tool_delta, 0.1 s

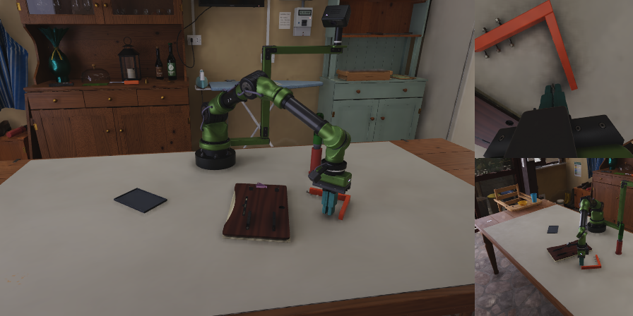R 269 485 829, 0 100 -1, 78 0 -62, 6. Camera 507, 0 36 93, 100 0 0

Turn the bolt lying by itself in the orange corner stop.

R501501489500500508501
